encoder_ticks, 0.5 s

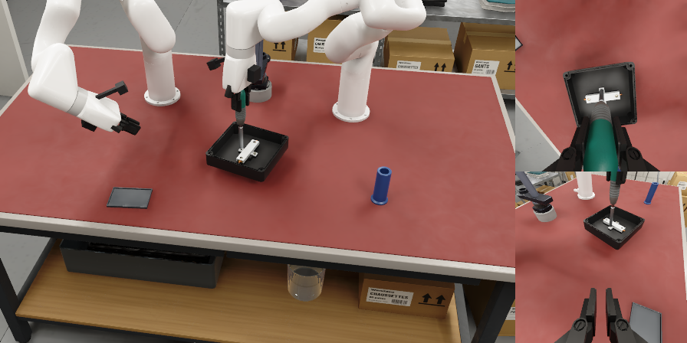R joints -60 25 51 113 22 81 -132, 474 -289 933, -33 70 -64, 90 43 0, 12. L joints -42 39 102 119 -39 73 -41, 379 8 984, 0 -3 -100, -90 44 -1, 30. Camera 1718 254 1869, -76 -11 -64, -15 99 0
1369,2333,2623,3335,2300,2970,550,12,1568,2488,3206,3404,1606,2879,1580,30

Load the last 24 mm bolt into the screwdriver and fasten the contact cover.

1369,2333,2623,3335,2300,2970,550,12,1570,2488,3197,3413,1599,2867,1583,0
